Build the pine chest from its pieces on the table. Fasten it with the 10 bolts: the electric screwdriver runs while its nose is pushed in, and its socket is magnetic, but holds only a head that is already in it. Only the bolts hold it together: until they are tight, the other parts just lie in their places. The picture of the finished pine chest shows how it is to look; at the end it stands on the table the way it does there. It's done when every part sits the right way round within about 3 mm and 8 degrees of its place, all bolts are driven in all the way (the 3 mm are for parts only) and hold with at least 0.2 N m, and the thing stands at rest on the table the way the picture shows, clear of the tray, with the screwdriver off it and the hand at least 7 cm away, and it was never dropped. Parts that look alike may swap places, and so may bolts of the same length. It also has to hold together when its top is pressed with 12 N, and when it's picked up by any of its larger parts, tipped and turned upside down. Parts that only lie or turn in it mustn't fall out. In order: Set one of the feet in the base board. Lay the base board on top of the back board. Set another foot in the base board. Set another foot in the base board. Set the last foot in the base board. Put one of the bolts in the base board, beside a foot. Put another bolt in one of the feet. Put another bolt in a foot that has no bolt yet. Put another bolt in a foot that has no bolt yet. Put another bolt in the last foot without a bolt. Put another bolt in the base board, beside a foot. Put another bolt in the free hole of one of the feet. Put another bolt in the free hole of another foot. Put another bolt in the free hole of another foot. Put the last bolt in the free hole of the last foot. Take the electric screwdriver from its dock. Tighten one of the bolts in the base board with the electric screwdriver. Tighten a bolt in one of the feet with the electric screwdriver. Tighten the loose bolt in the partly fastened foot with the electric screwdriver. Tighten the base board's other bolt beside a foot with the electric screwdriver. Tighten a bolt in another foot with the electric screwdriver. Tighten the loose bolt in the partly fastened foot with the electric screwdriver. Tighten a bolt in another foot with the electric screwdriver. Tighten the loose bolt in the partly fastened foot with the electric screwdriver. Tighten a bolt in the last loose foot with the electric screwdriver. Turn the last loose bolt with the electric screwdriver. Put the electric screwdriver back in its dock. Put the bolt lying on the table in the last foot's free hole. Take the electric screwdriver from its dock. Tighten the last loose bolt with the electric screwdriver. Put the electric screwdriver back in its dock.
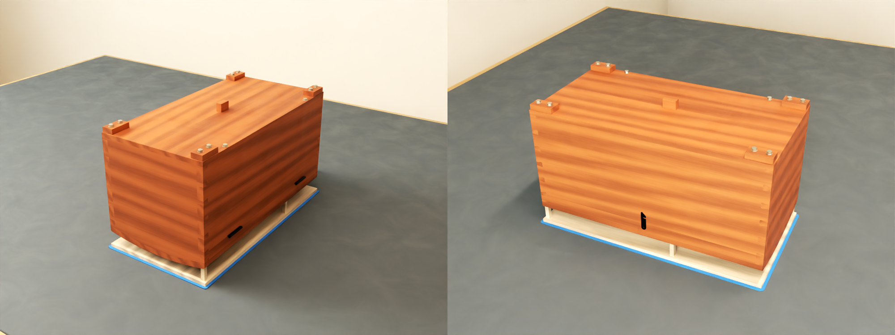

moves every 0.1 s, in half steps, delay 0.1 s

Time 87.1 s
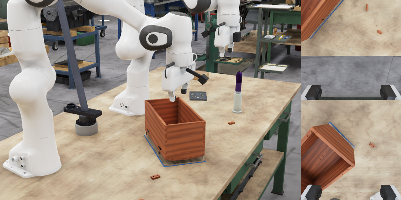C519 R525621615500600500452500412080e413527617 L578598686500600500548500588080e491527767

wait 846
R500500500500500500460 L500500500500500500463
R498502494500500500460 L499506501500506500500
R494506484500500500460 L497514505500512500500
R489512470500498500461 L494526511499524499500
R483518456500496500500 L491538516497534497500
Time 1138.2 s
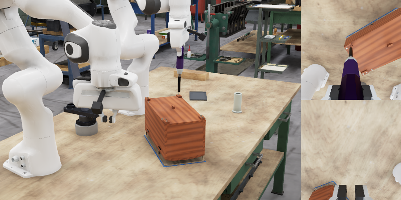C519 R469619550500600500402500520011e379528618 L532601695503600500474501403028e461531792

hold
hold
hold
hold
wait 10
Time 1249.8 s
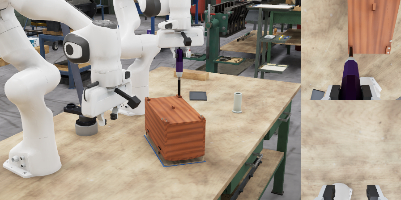C519 R469619550500600500448500414042e376529614 L531604696501600494403499474028e470531800

hold
hold
hold
hold
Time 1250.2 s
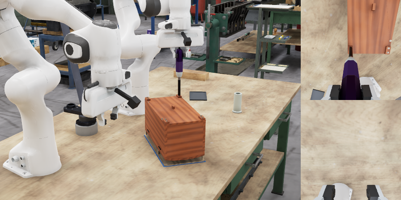C519 R469619550500600500448500414042e376529614 L531604696501600494403499474028e470531800

hold
hold
hold
hold
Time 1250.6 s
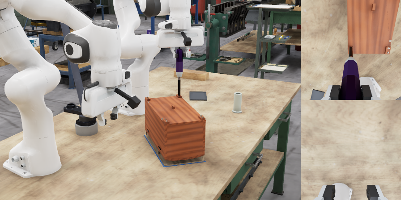C519 R469619550500600500448500414042e376529614 L531604696501600494403499474028e470531800

hold
hold
L500502500
hold
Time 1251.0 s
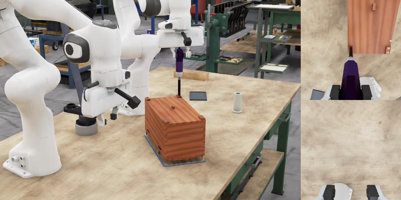C519 R469619550500600500448500414042e376529614 L531604696501600494404499474028e470531800

hold
hold
hold
hold
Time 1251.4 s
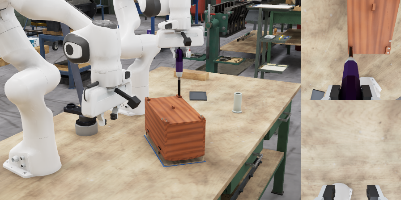C519 R469619550500600500448500414042e376529614 L531604696501600494404500474028e470531800

L501500501
hold
hold
hold
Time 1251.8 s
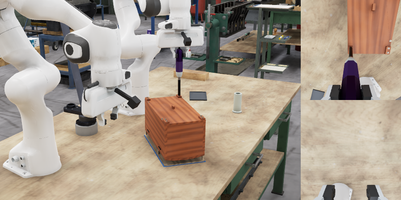C519 R469619550500600500448500414042e376529614 L531604696501600494404499474028e470531800

L501502501
L500500500
hold
hold
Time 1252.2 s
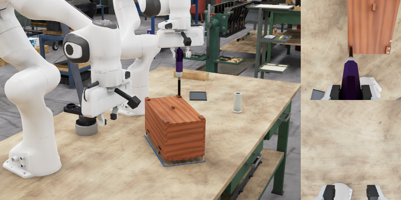C519 R469619550500600500448500414042e376529614 L531603696501600494403499474028e470531800

L501502501
hold
hold
hold
